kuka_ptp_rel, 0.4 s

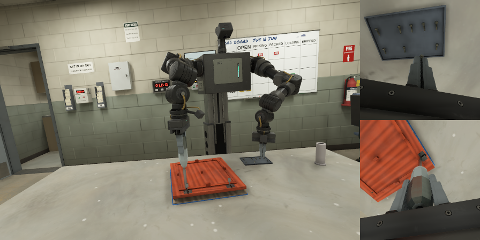R joints 90 31 -123 42 -66 24 43, 639 -470 212, 0 1 -100, 89 -46 0, 34. L joints 65 1 -100 71 -66 -19 122, 480 -1 53, 3 -9 -100, 56 83 -6, 2. Torso joints 853. Base. Camera 1255 -586 428, -97 18 -16, 20 98 -9

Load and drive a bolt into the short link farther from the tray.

R: PTP_REL {A1 0.75, A2 0.35, A3 0.10, A4 0.68, A5 -0.58, A6 -0.10, A7 -0.01}
R: GRIP(24.1)
L: PTP_REL {A1 2.97, A2 5.08, A3 -6.14, A4 7.93, A5 17.67, A6 5.15, A7 -37.95}
L: GRIP(3.1)
SET_torso({t1 -7.1})
